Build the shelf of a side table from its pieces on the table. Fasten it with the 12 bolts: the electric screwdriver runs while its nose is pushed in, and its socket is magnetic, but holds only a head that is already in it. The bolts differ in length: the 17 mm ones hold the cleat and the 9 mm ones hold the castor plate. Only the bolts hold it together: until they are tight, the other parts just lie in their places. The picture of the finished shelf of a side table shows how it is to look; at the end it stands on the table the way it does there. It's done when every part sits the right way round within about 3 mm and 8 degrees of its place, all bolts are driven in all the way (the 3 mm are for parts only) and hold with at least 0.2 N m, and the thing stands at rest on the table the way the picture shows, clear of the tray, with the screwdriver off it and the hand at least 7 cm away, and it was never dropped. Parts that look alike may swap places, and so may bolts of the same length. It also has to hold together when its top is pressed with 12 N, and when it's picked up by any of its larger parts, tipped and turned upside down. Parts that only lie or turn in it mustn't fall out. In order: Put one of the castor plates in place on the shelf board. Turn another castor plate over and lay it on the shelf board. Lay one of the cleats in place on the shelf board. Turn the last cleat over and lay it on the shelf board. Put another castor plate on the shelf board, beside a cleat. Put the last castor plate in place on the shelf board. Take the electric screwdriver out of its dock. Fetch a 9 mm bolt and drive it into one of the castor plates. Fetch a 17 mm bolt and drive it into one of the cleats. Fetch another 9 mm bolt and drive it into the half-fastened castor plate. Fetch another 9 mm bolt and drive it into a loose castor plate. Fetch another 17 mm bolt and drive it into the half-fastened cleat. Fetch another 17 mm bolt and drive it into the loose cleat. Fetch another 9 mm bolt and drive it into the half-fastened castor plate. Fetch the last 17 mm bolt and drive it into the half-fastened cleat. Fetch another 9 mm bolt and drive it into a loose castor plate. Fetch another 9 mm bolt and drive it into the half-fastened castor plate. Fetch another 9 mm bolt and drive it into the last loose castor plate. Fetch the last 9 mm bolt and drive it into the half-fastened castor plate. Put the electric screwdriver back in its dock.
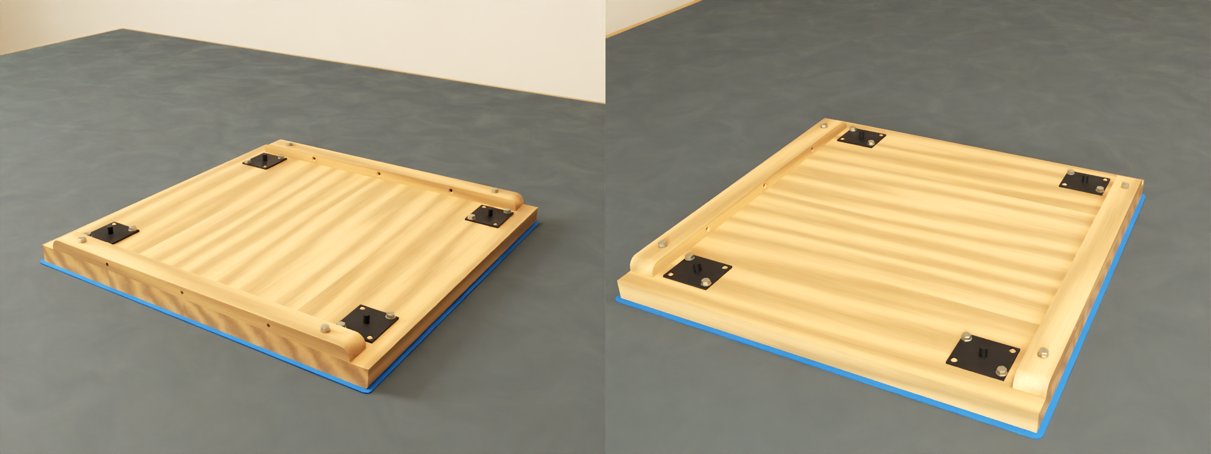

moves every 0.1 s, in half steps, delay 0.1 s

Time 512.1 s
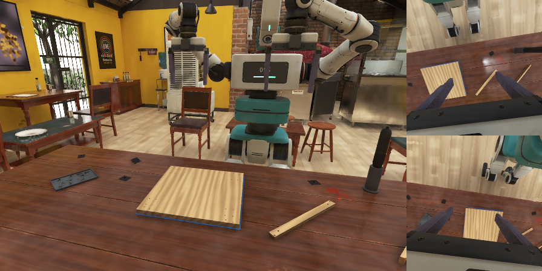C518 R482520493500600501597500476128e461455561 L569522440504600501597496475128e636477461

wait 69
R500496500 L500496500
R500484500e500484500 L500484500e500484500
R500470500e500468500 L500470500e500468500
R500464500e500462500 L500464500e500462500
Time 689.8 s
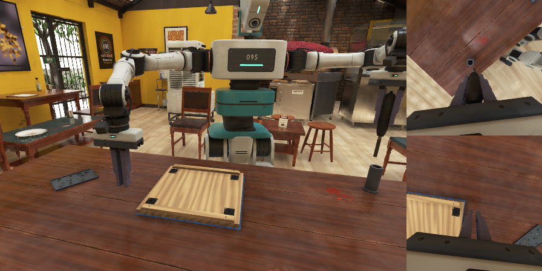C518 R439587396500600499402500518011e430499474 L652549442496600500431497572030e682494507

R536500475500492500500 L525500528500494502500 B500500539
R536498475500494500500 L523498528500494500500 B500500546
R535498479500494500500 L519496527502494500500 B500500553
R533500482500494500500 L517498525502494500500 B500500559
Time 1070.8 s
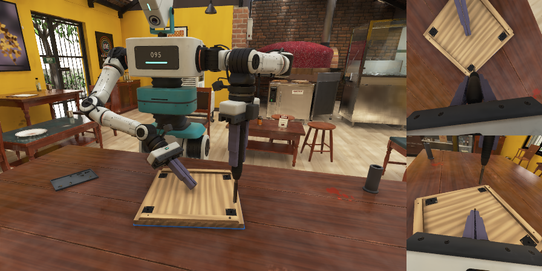C518 R492596419568557453443499418001e380546487 L522566397500600504564497577030e563500457

hold
hold
hold
hold
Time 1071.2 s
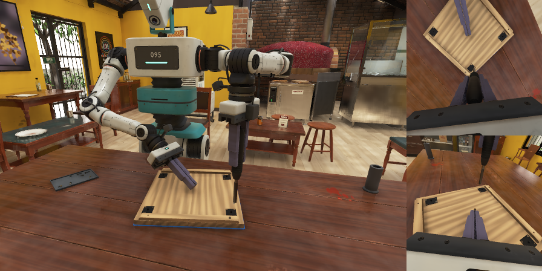C518 R492596419568557453443499418001e380546487 L522566397500600504564497577030e563500457

hold
hold
hold
hold
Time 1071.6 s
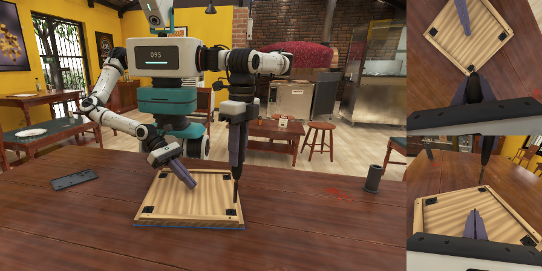C518 R492596419568557453443499418001e380546487 L522566397500600504564497577030e563500457

hold
hold
hold
hold
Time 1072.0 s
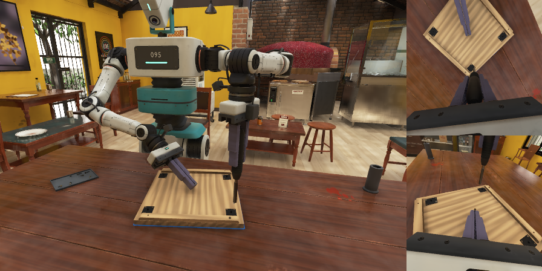C518 R492596419568557453443499418001e380546487 L522566397500600504564497577030e563500457

hold
hold
hold
hold
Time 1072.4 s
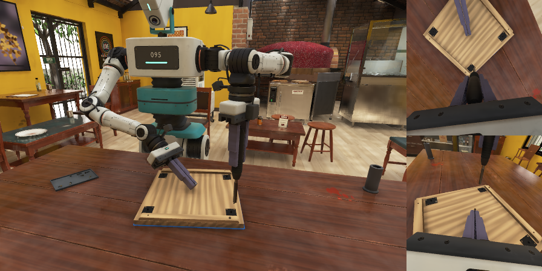C518 R492596419568557453443499418001e380546487 L522566397500600504564497577030e563500457

hold
hold
hold
hold
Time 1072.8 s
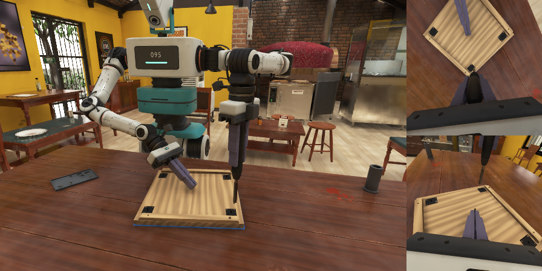C518 R492596419568557453443499418001e380546487 L522566397500600504564497577030e563500457

hold
hold
hold
hold
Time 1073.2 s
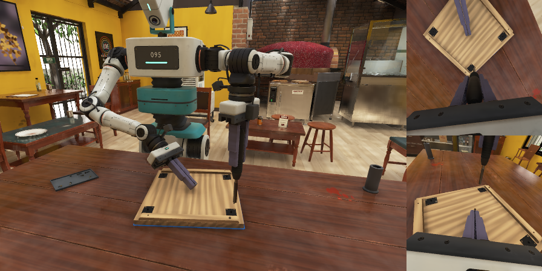C518 R492596419568557453443499418001e380546487 L522566397500600504564497577030e563500457

hold
hold
hold
hold
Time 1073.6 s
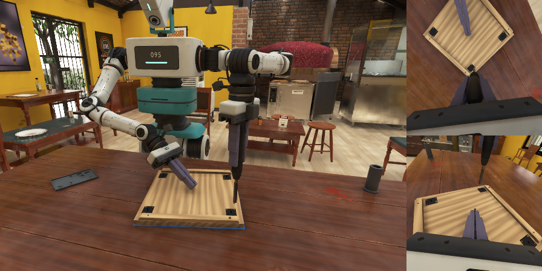C518 R492596419568557453443499418001e380546487 L522566397500600504564497577030e563500457

hold
hold
hold
hold
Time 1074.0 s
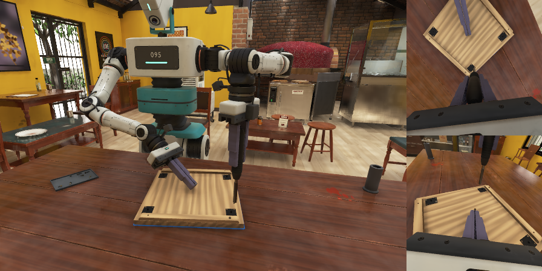C518 R492596419568557453443499418001e380546487 L522566397500600504564497577030e563500457

hold
hold
hold
hold
